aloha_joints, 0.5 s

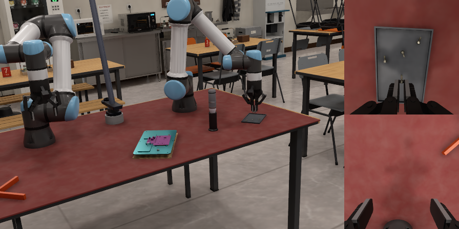R joints -27 -27 128 101 90 -28, 378 -437 986, 0 -1 -100, 0 -100 1, 81. L joints -44 6 131 137 89 -98, 454 610 820, 2 0 -100, -81 -59 -1, 6. Camera 1956 -728 1427, -83 47 -30, 50 86 -6
[-0.768, 0.108, 2.279, 2.393, 1.550, -1.706, 0.07, -0.479, -0.474, 2.238, 1.761, 1.577, -0.481, 0.95]

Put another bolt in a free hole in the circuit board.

[-0.691, -0.170, 2.222, 2.191, 1.583, -1.790, 0.00, -0.480, -0.475, 2.238, 1.761, 1.576, -0.481, 0.95]
